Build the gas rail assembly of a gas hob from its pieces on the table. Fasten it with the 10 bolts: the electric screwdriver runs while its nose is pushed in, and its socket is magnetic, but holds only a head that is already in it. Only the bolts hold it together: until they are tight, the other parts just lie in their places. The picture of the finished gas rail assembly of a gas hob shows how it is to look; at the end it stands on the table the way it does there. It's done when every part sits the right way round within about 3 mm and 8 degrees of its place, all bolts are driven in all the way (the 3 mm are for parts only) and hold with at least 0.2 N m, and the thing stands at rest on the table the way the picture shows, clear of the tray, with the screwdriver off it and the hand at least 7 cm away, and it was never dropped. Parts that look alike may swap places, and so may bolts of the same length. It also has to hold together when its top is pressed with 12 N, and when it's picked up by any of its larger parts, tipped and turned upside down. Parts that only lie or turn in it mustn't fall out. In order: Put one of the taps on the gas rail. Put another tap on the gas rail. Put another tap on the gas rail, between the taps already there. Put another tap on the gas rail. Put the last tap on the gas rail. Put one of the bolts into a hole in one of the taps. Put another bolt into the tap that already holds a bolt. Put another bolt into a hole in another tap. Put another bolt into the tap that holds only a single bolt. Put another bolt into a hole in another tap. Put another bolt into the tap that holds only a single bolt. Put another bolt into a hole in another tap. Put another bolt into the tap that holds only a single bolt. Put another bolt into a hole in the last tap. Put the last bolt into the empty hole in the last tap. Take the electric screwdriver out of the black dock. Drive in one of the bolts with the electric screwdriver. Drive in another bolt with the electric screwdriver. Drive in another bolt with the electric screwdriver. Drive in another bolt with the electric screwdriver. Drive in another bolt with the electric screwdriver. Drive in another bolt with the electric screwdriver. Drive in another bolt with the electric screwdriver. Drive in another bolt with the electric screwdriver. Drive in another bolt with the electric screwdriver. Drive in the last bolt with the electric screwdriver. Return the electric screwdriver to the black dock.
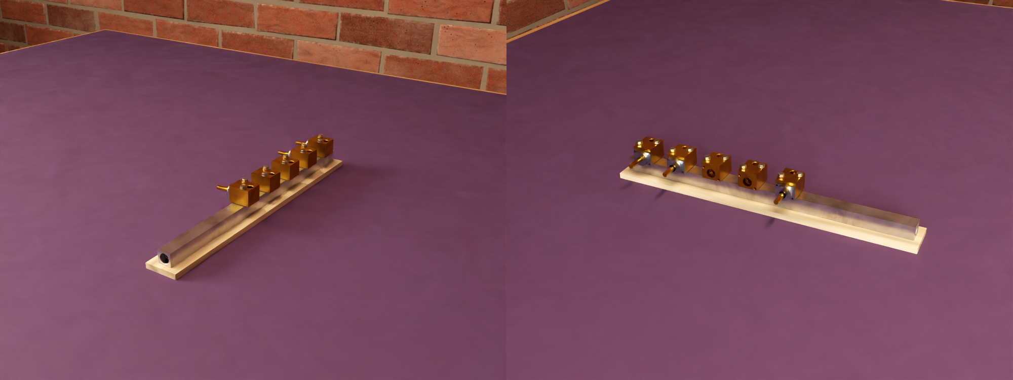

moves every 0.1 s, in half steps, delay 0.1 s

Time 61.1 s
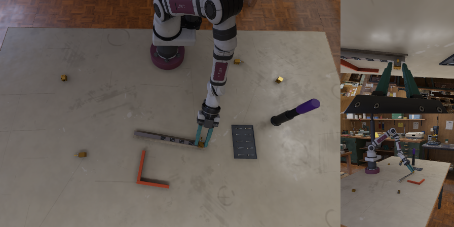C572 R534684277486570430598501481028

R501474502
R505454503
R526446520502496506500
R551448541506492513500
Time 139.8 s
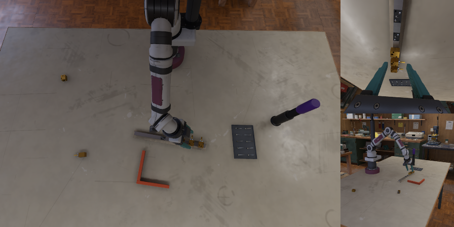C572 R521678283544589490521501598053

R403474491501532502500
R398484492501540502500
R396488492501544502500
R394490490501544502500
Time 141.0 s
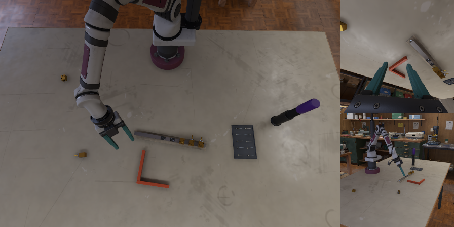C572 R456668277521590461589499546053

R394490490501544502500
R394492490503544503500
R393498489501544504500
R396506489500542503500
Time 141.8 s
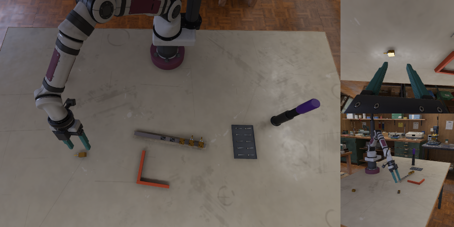C572 R415670273497591458600500492053

R486526498
R496514498500502503500
hold
hold
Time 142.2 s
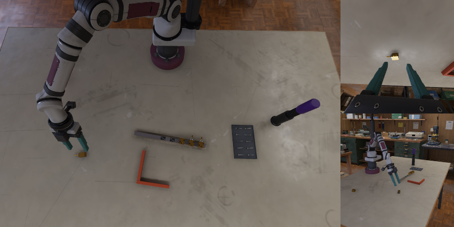C572 R412675273495590458599500490053

hold
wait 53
R500500500500500500507
R500496500
R500492500
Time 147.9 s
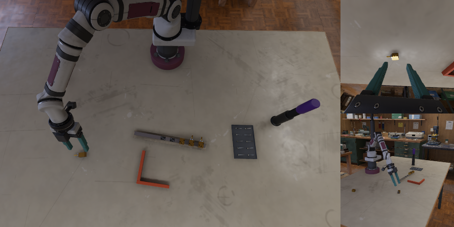C572 R412675273495590458599501490057

R497482497500498500500
R494472492500496500500
R485494484500486500500
R477540475500472500500
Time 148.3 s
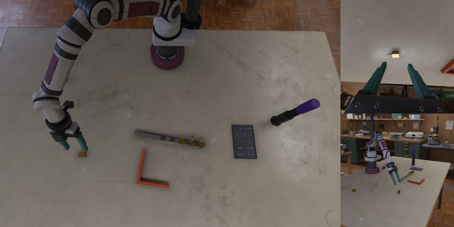C572 R412671272495590458600501491060

R477566475500470500500
R485564484500478500500
R492546493498488501500
R496526495
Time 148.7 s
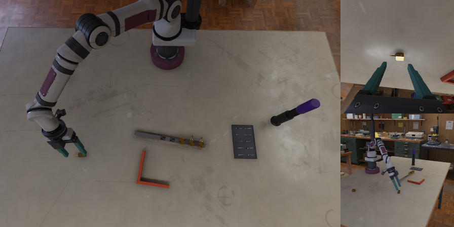C572 R408681268504591459600500509060

R499510498
hold
hold
hold
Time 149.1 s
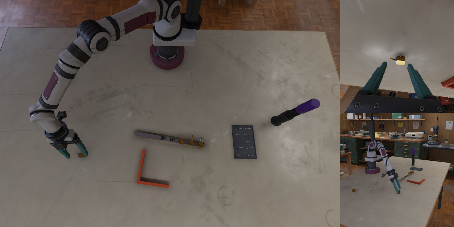C572 R407685268504591458599501511060

hold
R500502500
hold
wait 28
R500506500
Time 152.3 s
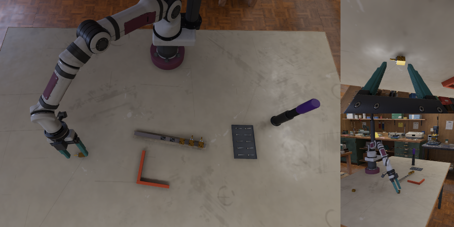C572 R407685268504591458599501511060

R499516498
R499520498
R498520501
R498514501
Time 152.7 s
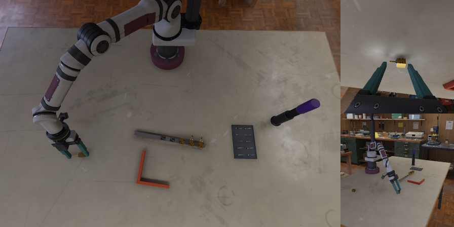C572 R407688267504591458599501511060

R500508500
hold
R500502500
hold
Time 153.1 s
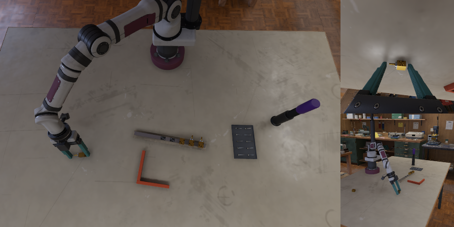C572 R407690267504591458599501511060

R500500500500500500460
R500500500500498500460
R500500500500498500460
hold
R500500500500500500460
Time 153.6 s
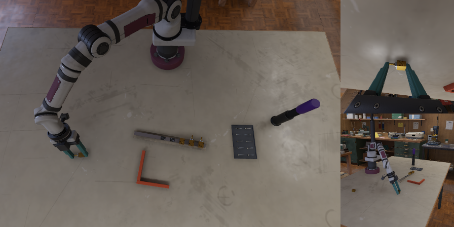C572 R407690267504591458599501512045

R500500500500500500490
R500500500500500500490
R500500500500500500490
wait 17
R500496500
R501490502
R510482512500494500500
R522472531500486500500
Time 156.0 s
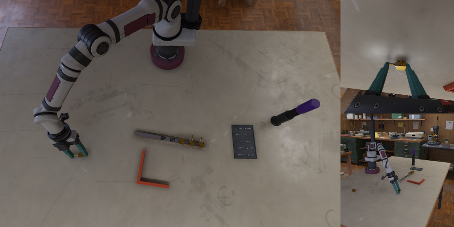C572 R407689268504591458599501512045

R538474554502474499500
R555486574502460499500
R563496585502452499500
R567498590503450497500
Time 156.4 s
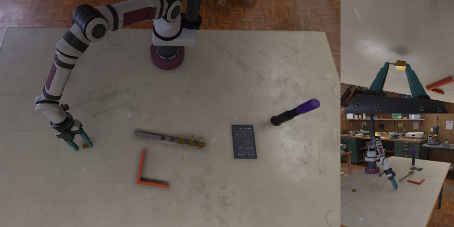C572 R415685278511590459595502530045

R566500591503450497500
R562502586503452497500
R552510571503462497500
R537520552503476497500
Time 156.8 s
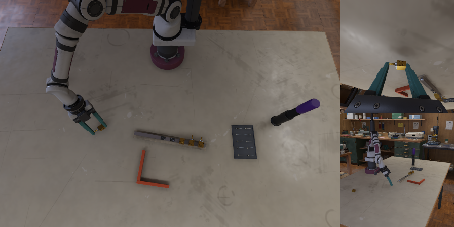C572 R429685297525591466579502561045

R522522531502488499500
R508516514
R501508504
hold
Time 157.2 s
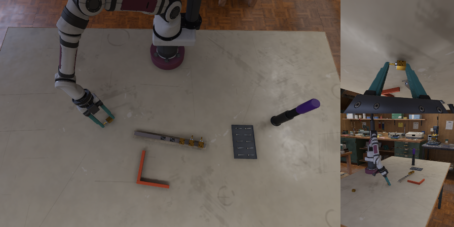C572 R434688305529591469572500570045

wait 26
R500502500
R500504500
R500506500
R500506500
